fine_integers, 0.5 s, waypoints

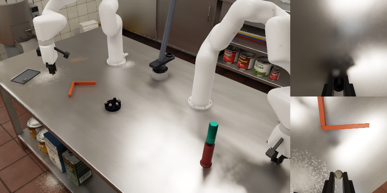R 505 -338 131, 0 0 -100, 74 67 0, 13. L 179 780 27, 0 0 -100, -17 -99 0, 16. Camera 1080 887 861, -59 -55 -59, -68 73 0
50455,-33805,13082,-12753,-28705,-41,1347,17916,77958,2725,31298,-2651,68,1557

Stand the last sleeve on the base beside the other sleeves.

43186,-15752,11952,-14173,-23107,-3463,0,17927,77964,2740,31296,-2654,63,812
